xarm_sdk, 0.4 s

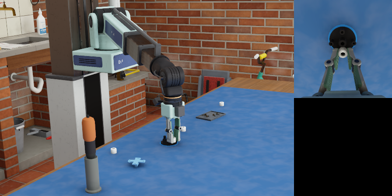R 588 -354 788, -1 0 -100, 30 95 0, 20. Base. Camera 1461 -1806 1379, -54 80 -25, 83 55 -4
arm.set_servo_cartesian([587.7, -353.8, 788.1, 179.9, -0.5, 162.5])
arm.set_gripper_position(173)
base.move(0.0, 0.0, 0.0)

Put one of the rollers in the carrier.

arm.set_servo_cartesian([587.7, -353.8, 781.1, 180.2, -0.4, 162.5])
arm.set_gripper_position(306)
